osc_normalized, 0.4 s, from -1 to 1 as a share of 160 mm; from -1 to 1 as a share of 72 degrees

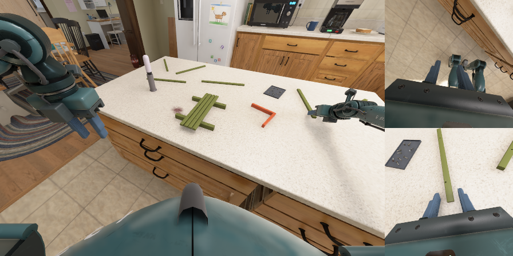R 628 -634 24, 71 -22 -67, -29 -96 0, 43. L 344 265 184, 0 0 -100, 0 -100 0, 40. Base. Head 0 45. Camera 111 0 437, 71 0 -71, 0 -100 0

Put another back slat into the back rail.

[0.000, 0.002, -0.057, 0.000, 0.000, 0.000, 0.42, 0.000, 0.000, 0.000, 0.000, 0.000, 0.000, 0.28, 0.000, 0.000, 0.000, 0.000, 0.000]
